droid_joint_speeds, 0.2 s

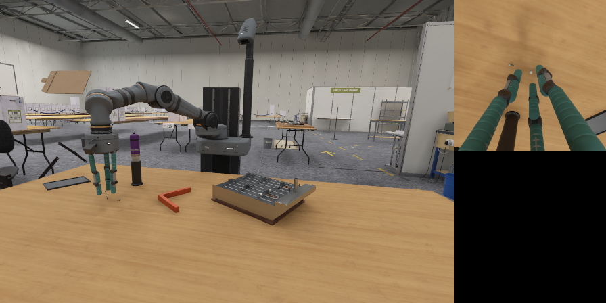R joints 5 23 61 46 -25 87 67, 661 -247 799, 0 1 -100, 86 -51 0, 34. Torso joints 645. Base. Camera 1297 303 1086, -97 -18 -19, -19 98 2

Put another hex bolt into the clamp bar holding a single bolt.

[-0.06, 0.05, 0.02, 0.04, -0.04, -0.10, 0.10, 0.88, 0.000, 0.000, 0.000, 0.00]
